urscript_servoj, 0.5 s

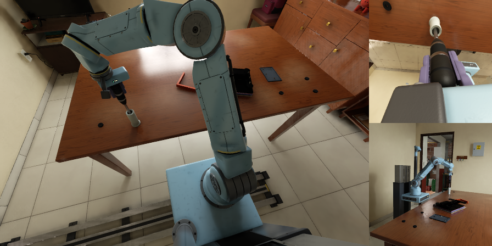R joints -6 36 57 88 -56 87 21, 454 344 236, 0 0 -100, 34 -94 0, 33. Torso joints 422. Base. Camera 8 168 636, 52 -13 -84, -24 -97 0
servoj([-0.1035, 0.6237, 0.9896, 1.5346, -0.9792, 1.5132, 0.3743])
rq_move(140)
set_torso([0.422])
set_base([0.000, 0.000, 0.0000])

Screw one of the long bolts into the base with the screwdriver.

servoj([0.0466, 0.5342, 1.0076, 1.5287, -0.9402, 1.5916, 0.2372])
rq_move(255)
set_base([0.000, 0.000, -0.0001])
